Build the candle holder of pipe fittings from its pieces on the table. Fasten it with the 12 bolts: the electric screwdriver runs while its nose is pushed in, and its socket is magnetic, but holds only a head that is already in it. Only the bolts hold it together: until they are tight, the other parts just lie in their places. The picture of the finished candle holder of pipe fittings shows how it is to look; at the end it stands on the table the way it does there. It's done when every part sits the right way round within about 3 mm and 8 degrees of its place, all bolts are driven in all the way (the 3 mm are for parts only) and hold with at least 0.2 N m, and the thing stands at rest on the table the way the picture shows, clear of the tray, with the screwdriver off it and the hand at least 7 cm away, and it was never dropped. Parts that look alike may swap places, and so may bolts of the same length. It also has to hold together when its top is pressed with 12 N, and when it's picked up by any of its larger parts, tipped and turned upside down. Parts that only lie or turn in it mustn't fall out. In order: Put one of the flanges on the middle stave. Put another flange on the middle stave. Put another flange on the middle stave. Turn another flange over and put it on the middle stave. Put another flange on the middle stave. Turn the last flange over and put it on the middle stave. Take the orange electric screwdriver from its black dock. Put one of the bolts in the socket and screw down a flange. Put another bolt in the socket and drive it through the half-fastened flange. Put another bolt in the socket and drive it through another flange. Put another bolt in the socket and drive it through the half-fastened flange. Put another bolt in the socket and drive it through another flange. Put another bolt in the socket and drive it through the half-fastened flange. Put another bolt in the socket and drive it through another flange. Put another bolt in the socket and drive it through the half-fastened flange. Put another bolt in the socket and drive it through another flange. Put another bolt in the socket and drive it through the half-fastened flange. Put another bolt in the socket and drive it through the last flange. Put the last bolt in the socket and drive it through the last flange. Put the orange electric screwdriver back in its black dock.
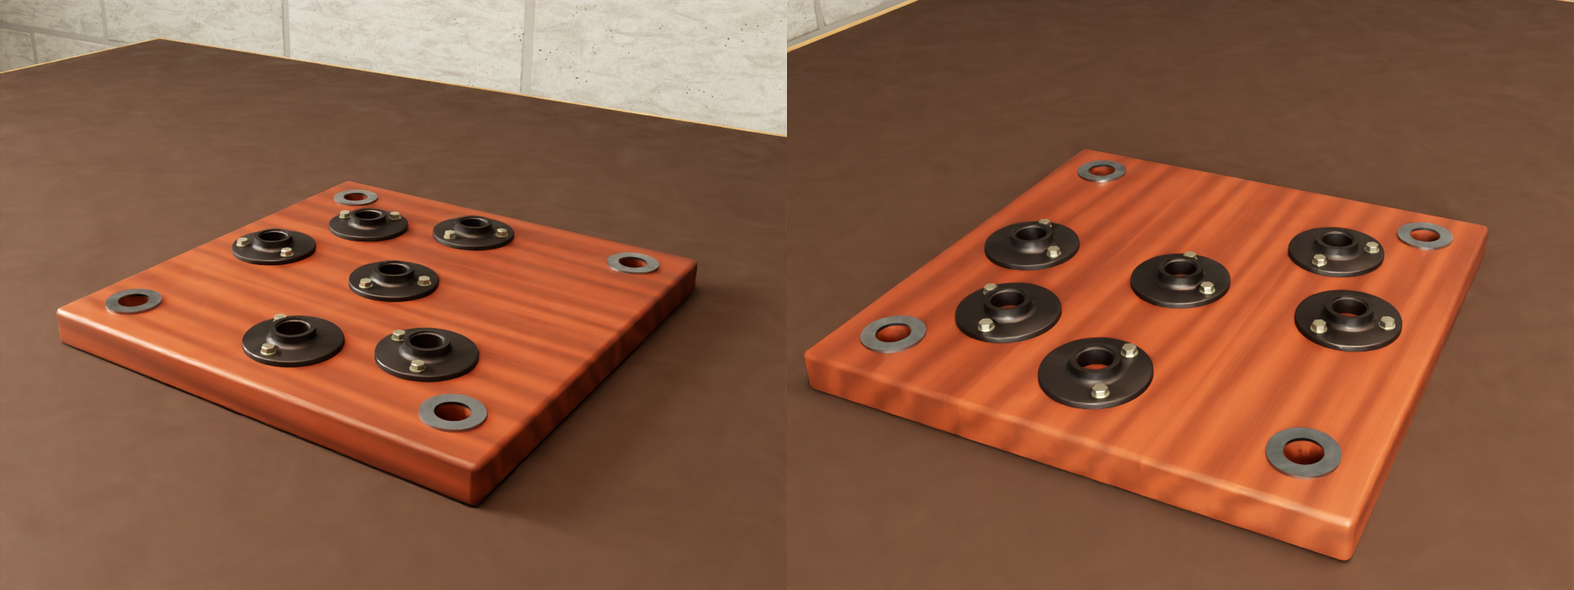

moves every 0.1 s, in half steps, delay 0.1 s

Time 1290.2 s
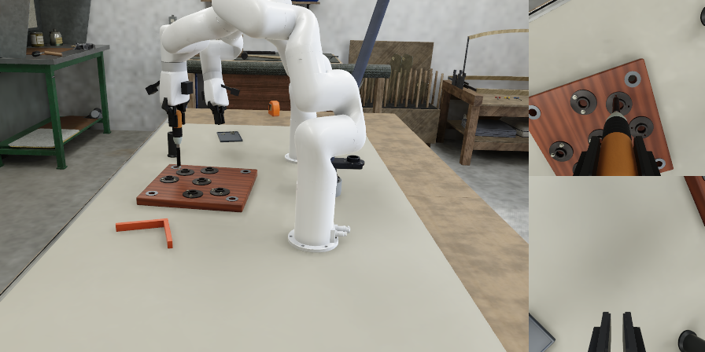C520 R456616720516592464452475416011e500517661 L430595626500600501544499590031e506515554

R510516577521478526500
R510516579522478528500e505492511
R509516575519478526500
R510516577519478526500
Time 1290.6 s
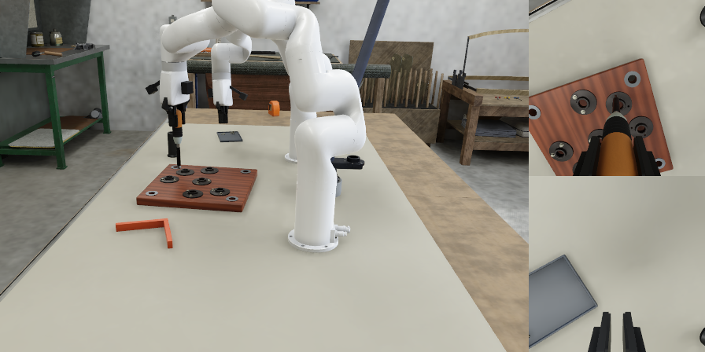C520 R458620737503598479472481406011e501515664 L430595626500600501544499590031e506515554

R510516577520478528500
R510516577520478528500
R509518575519478526500e516482561
R509520569517480524500
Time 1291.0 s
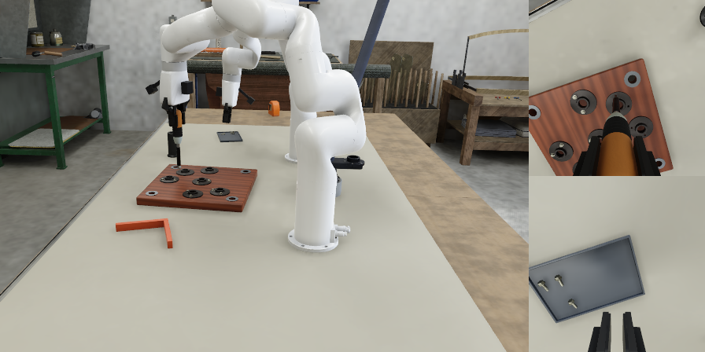C520 R461623754486599491492490401011e504511674 L430595626500600501544499590031e506515554

R506524562517484522500
R503532544514488516500
R501542526507492509500
R501542510503498506500
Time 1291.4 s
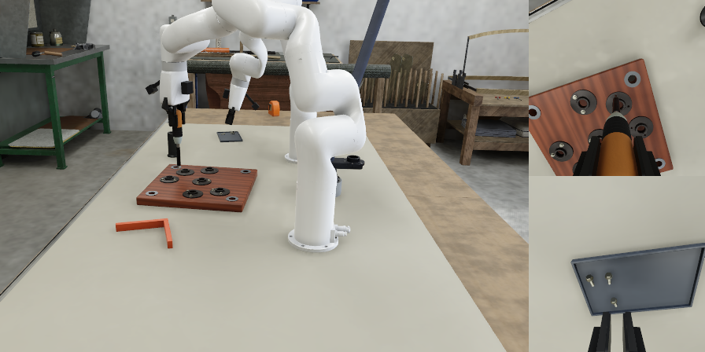C520 R463629767472596499506501400011e505509687 L430595626500600501544499590031e506515554

R498534502
R502522500
R500508500502500500500
hold
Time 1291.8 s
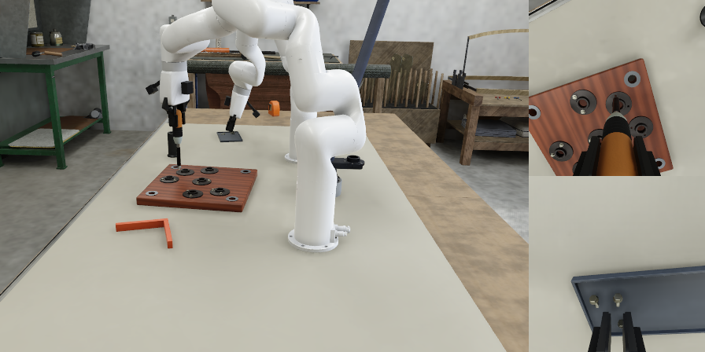C520 R463636768470595500507502400011e499512690 L430595626500600501544499590031e506515554

hold
hold
hold
hold
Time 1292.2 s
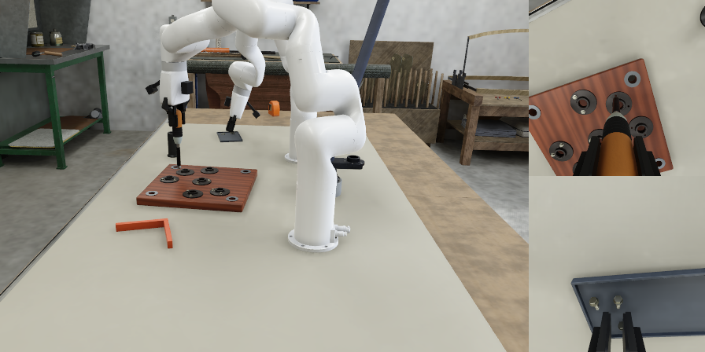C520 R463636768470596501507503400011e499512690 L430595626500600501544499590031e506515554

hold
hold
hold
hold
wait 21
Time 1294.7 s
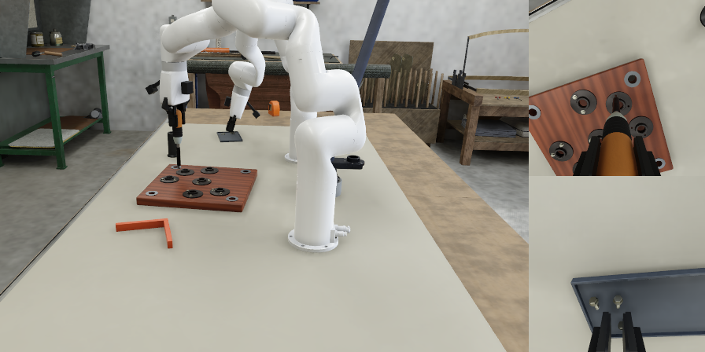C520 R463636768470596501507503400011e499512690 L430595626500600501544499590031e506515554

hold
hold
hold
hold
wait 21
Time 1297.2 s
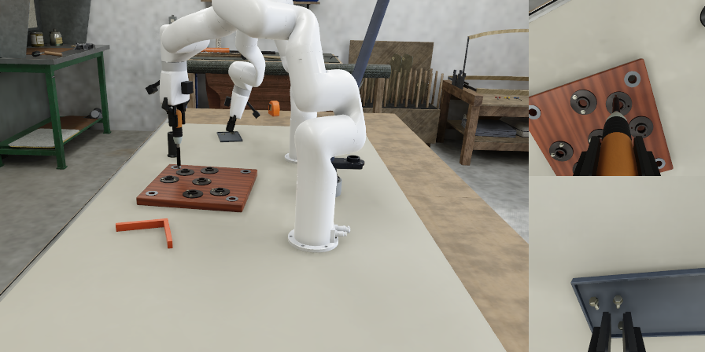C520 R463636768470596501507503400011e499512690 L430595626500600501544499590031e506515554

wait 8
R498502498 L500500500
R498510498496498499500 L498504500
R498514498 L498508500
R500512498 L498508498
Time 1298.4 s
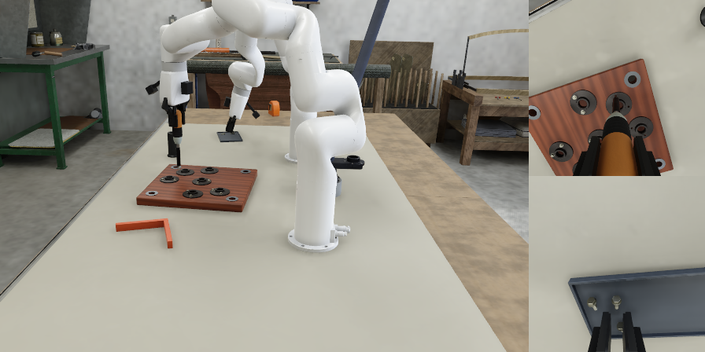C520 R463637768471596499507502400011e498513690 L430595626500600501544499590031e506515554

R500508500498500500497 L500504500
L500502500
L500502500
R500502502 L500502500
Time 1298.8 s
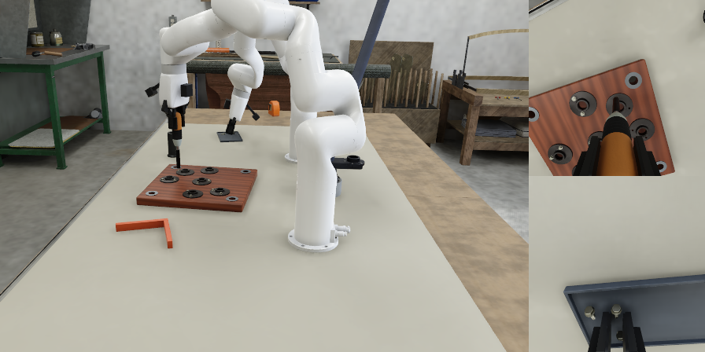C520 R463639768471596498508500400010e496514691 L429597626500600501544499590031e506515554

L500502500
R500502500
hold
R498500498500500500495
hold
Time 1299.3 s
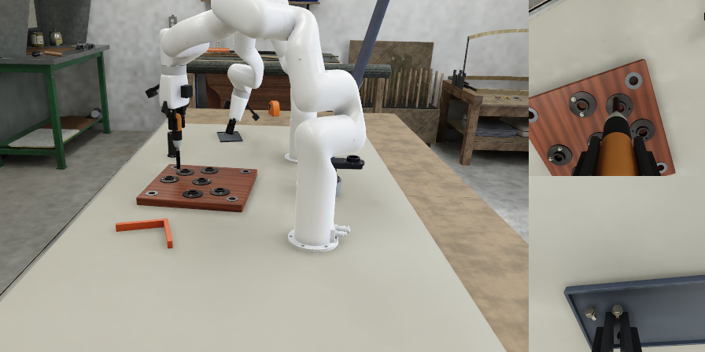C520 R463639768471596498508500400006e496514691 L429598626500600501544499590031e506515554

R500502500
hold
hold
hold
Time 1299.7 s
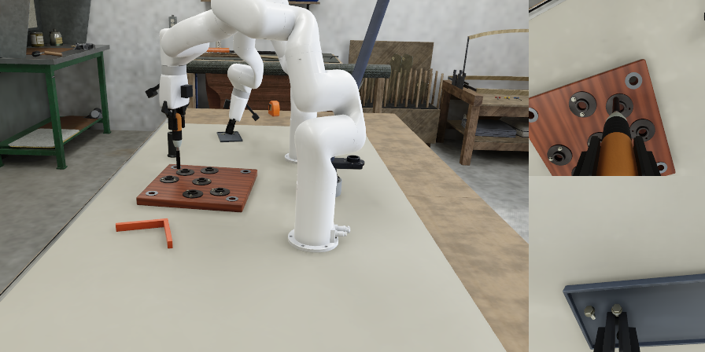C520 R462639768471596498508500400003e496514691 L429598626500600501544499590031e506515554

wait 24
R500496500 L500502500
R500486500e507494491 L500506498
R498468496 L500510498
R496450486498502496500 L500512498
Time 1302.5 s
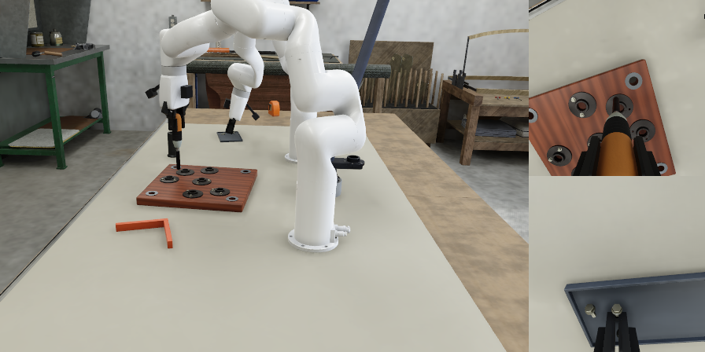C520 R462638768471596498507500400003e497514691 L429598626500600501544499590031e506515555

R497442472495508491500e555472471 L502512498
R495452446488514483500 L501516496
R495468426485520478500e521494441 L503516496
R494480418483522476500 L501516496
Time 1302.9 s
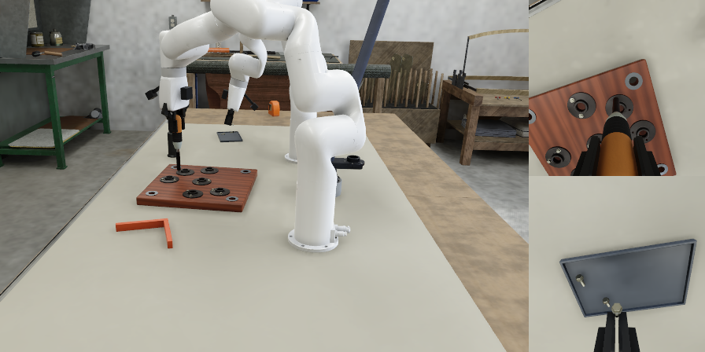C520 R461627762476597496501496400003e507508684 L429599626501600501544499590031e506515555

R494488420483522476500
R494490416481522476500 L502514498
R492492416483522476500e485520443
R492490418483522476500 L502516498
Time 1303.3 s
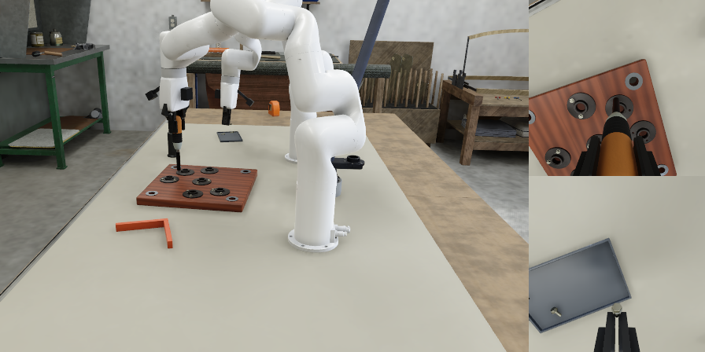C520 R460624744492599486483485403003e507510670 L429600626500600501544499590031e506515554

R487488413481522476500
R490488419483524476500
R490488417483522476500
R489490415483522476500 L502516498
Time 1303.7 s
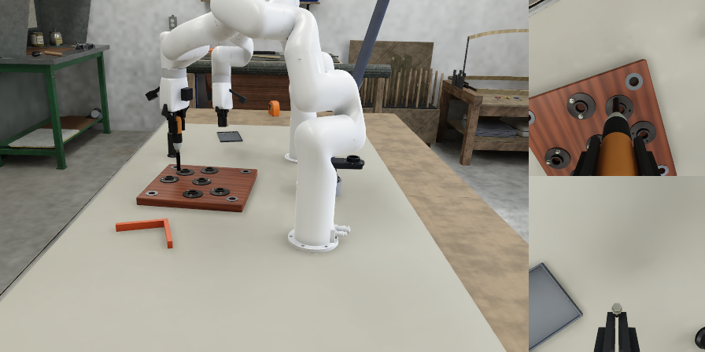C520 R458621726505597475463478410003e505514661 L429600626500600501544499590031e506515555

R492490416481522476500
R493490414481524474500e495508489
R492488416483524476500 L502516498
R491488412483522476500
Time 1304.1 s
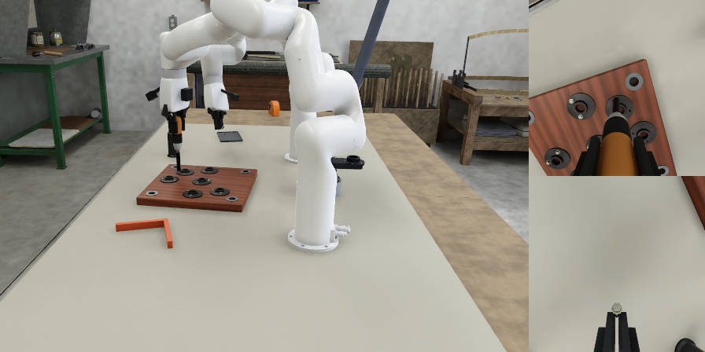C520 R456619708516591461444476421003e505515658 L429600626500600501544499590031e506515555

R491488414483522476500
R489488415481522476500
R487486415481522478500e496504497 L502516498
R490486417483524478500
